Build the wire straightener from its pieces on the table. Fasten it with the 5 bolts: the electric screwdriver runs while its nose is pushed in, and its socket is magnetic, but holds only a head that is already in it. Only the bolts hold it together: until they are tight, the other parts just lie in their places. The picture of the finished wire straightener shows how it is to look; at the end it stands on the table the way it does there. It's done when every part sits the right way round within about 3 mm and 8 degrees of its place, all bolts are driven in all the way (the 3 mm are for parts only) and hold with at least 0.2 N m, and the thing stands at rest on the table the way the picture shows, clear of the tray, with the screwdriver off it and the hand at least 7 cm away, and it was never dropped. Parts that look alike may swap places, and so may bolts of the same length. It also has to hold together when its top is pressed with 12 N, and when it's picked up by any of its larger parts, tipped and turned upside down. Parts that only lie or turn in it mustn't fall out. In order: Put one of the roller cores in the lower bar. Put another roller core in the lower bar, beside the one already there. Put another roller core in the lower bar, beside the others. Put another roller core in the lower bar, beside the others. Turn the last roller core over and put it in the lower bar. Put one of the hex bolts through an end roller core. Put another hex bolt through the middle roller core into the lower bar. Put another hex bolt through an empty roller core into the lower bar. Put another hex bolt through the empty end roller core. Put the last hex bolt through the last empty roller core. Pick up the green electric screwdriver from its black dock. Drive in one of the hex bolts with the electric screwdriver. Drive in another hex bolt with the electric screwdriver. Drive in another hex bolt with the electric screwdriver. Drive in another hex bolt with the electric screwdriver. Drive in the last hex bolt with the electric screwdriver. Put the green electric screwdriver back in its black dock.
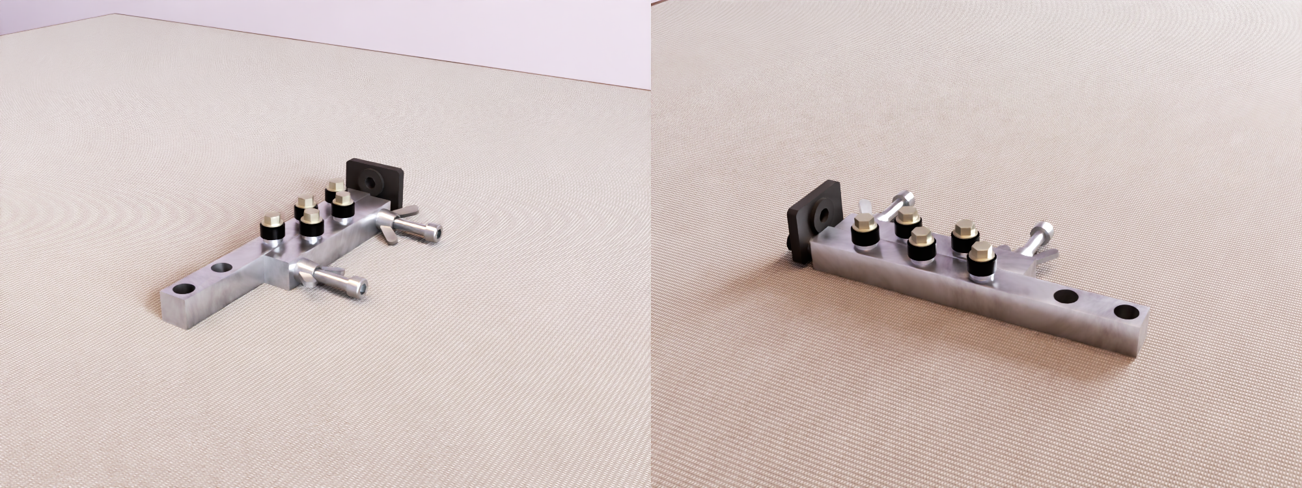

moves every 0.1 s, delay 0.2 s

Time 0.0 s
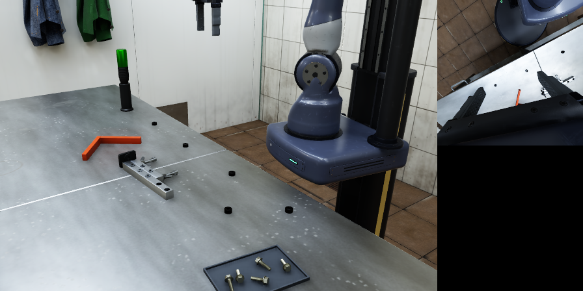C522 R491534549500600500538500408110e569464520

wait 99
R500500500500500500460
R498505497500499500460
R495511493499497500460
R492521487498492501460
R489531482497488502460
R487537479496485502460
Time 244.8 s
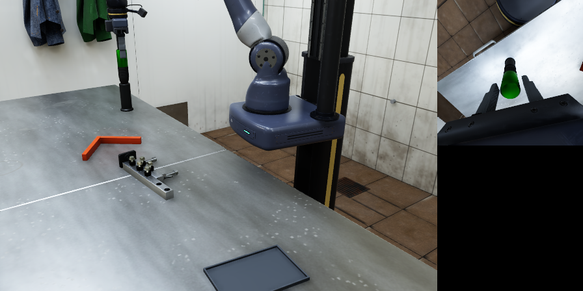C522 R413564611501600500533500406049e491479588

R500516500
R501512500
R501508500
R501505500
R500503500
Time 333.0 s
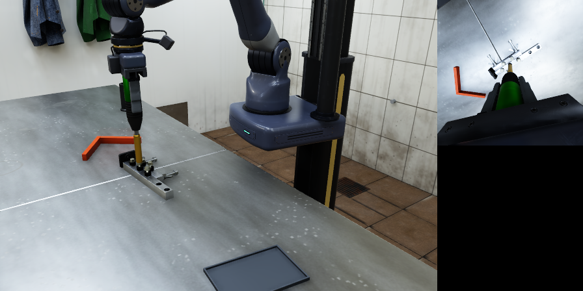C522 R450567473501600501540501408036e503482533

R502493509500503501500
R503494511499503501500
R502496510499503500500
R501497507
hold
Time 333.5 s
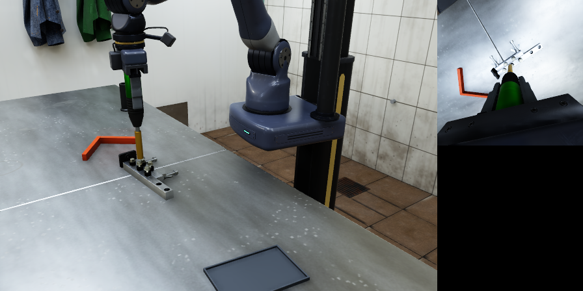C522 R451565476500600501537500407036e504480536

R501498502
hold
hold
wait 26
R499498501500493500500
R498498501500483500500
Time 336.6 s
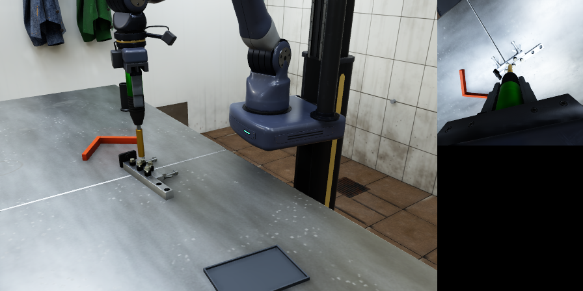C522 R451565477501600500536500407036e504479537

R497498501500476500500
R497497500500474501500
R497497500500473501500
R497498501500473500500
R497498501500477500500
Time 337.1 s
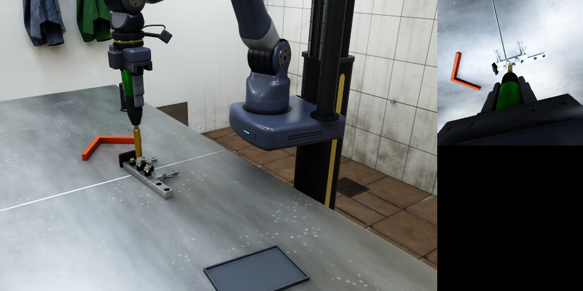C522 R449565477500600501567501426036e504480536

R497498501499479500500
R498498501499484500500
R499498501500489500500
R500497501500495500500
R500498501500498500500
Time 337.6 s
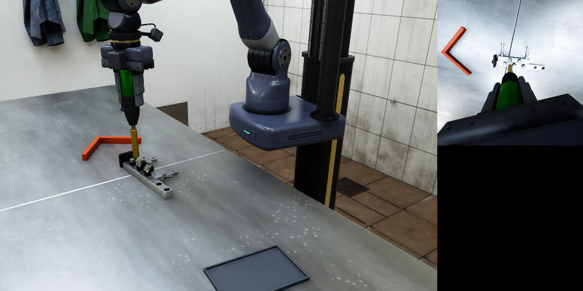C522 R448565477500600500590500456036e503480536

R500498501
hold
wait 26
R501498500
R503498499
R504499497
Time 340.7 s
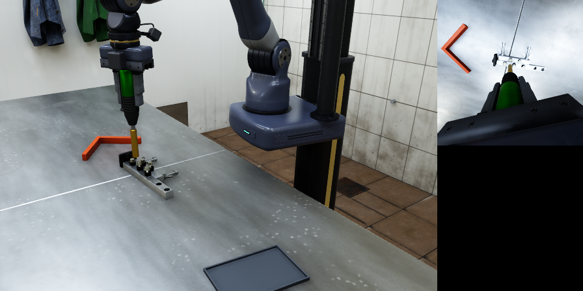C522 R448565477500600501591500459036e503481536

R505500496
R504500496
R504500497
hold
R502499500
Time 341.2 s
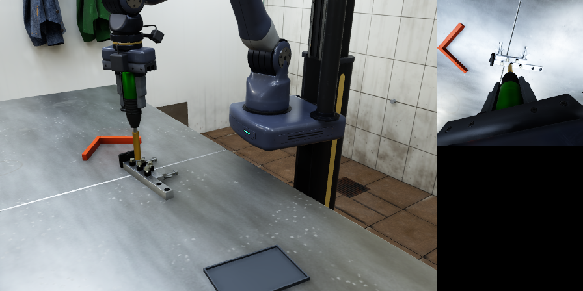C522 R449565474500600501591500459036e503481534

hold
hold
hold
hold
R500498501
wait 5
R501499501
hold
R501499501
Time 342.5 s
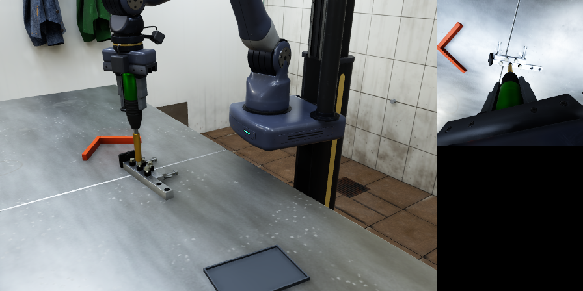C522 R450566473500600501591500459036e503481534

R501499501
R501500502
hold
R500499501
R500499501
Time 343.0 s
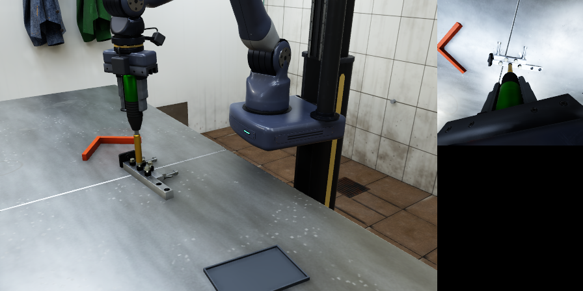C522 R450567474500600501591500459036e503481534

hold
R501499501
R501499501
R501500501
hold
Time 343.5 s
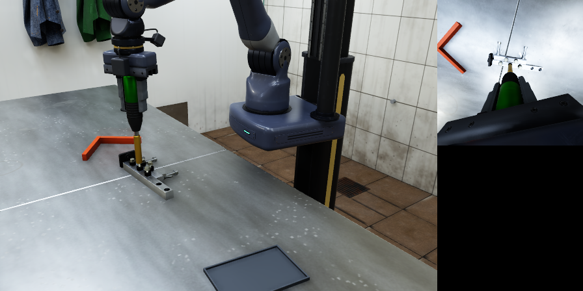C522 R450567473500600501591500459036e503482534

R500499501
R500499501
R500499501
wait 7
R501499501
R502498500
hold
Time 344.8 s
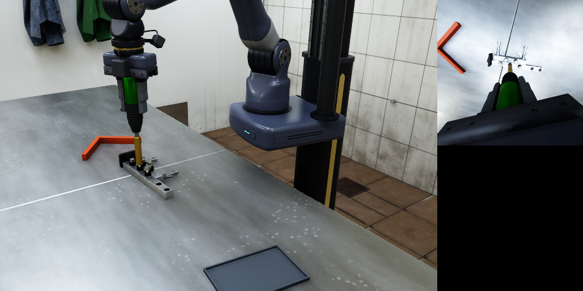C522 R450568473501600501591500459036e503482533

R502498502
R501498503
R500498503
R499499503
R498499501
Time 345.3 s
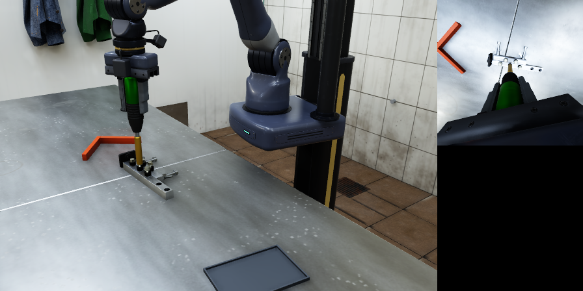C522 R450568473500600501591500459036e503481534

hold
R500499500
R501499500
R502499500
R502499501
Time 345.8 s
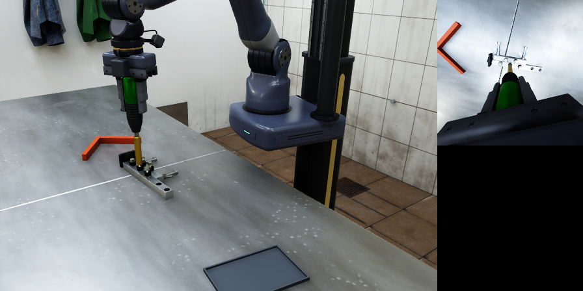C522 R450568473501600501591499459036e502482533

R502499502
R501499503
R500500502
R500501501
R500502501
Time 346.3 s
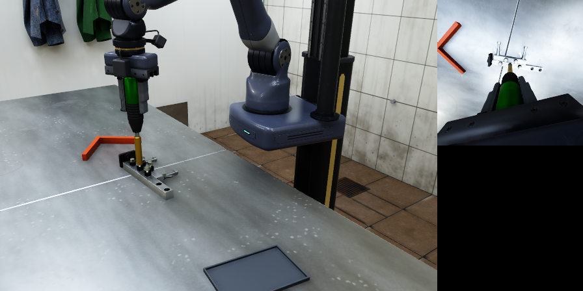C522 R450568473500600500591500459036e503481534

R500504501
R500504501
R500504501
R500504501
hold
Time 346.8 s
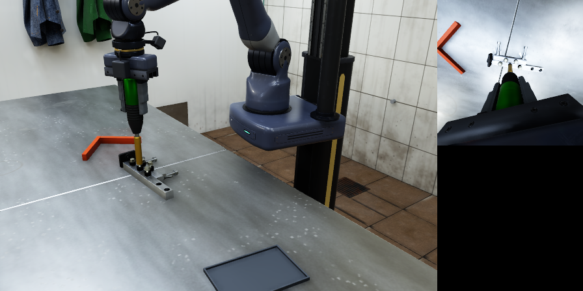C522 R450569473500600501591500459036e503482533

hold
hold
hold
hold
hold
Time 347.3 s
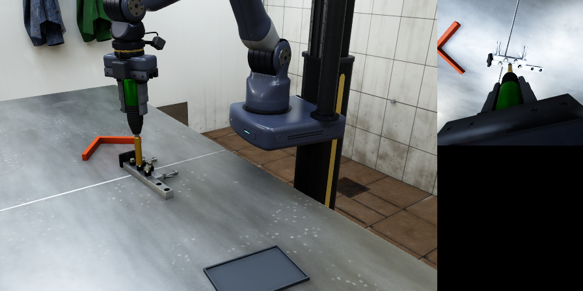C522 R450569473500600501591500459036e502482533

hold
hold
R500503501
R500505501
R500506501
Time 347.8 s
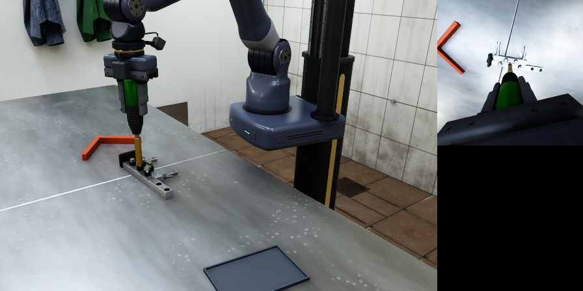C522 R450569473500600501591500459036e502482533

R500507501
R500508501
R500509501
R500511501
R500511501
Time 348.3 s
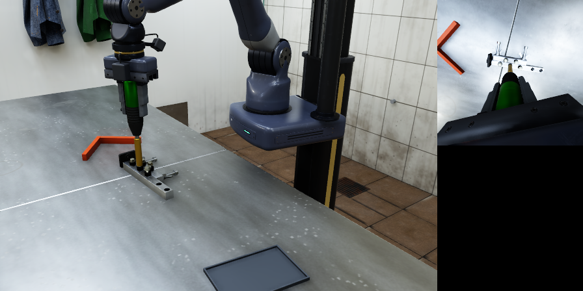C522 R450570473500600501591500459036e502482533

R500512501
R500513501
hold
R500513501
R500513501
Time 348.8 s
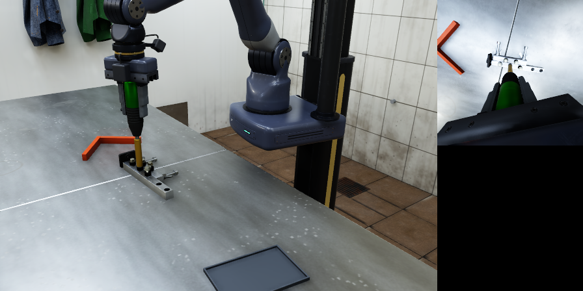C522 R450570473500600500591500459036e502482533

hold
hold
hold
hold
hold
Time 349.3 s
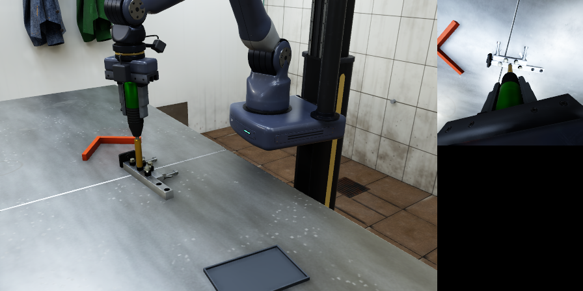C522 R450571474500600500591500459036e502482533

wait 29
R500506501
R500496500
R500487500
R500481500
R500482501
R501491502
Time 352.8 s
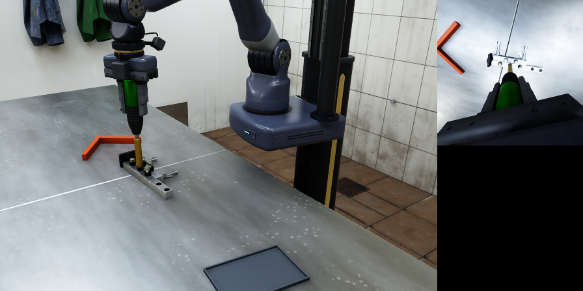C522 R450569473500600501591500459036e503482533

R500497501
hold
hold
hold
R502498502500502500500
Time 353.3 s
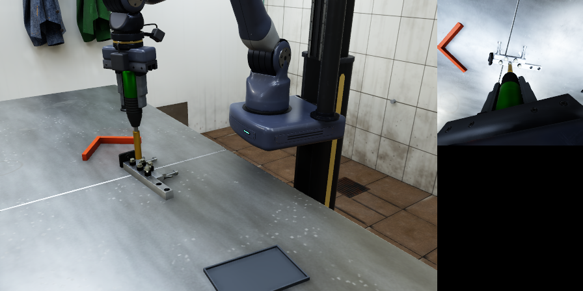C522 R450565473500600501591500459036e503481534

R505498504500512500500
R509498506500523500500
R511499508500528500500
R511499508499528500500
R509499507500522500500
R506499505500515500500
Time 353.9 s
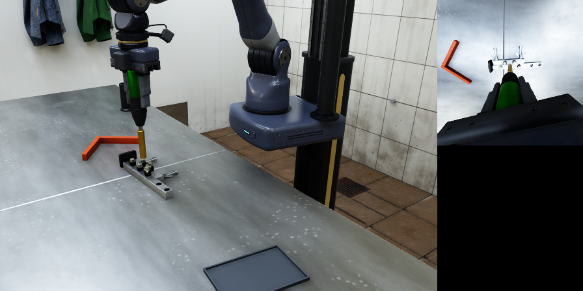C522 R453565475500600501576500435036e505479536

R503498503500508500500
hold
hold
hold
hold
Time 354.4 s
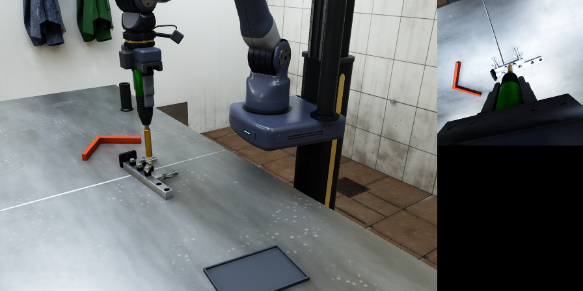C522 R456565477501600501557500418036e507478537

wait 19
R501499499
R501499497
R502499495
R502499494
R502499494
R502500495
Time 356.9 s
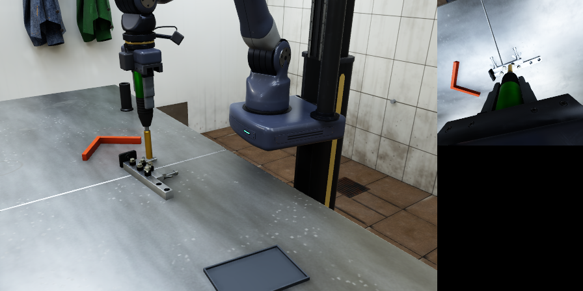C522 R456565475501600501557500418036e507478536

R501500497
R501500499
hold
R501498501
hold
